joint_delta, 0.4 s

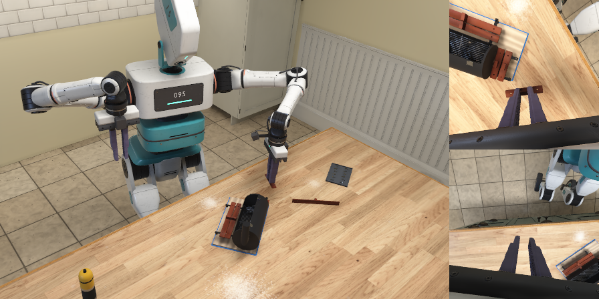R joints 126 62 -95 111 -63 108 -129, 368 -291 298, 0 0 -100, -4 100 0, 21. L joints 107 53 -110 104 -81 82 -53, 456 265 109, 0 0 -100, -98 21 0, 17. Torso joints 291. Base. Camera 1522 -521 1094, -74 39 -55, 44 90 6

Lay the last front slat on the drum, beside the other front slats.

L498485502504501497694483 B500500500
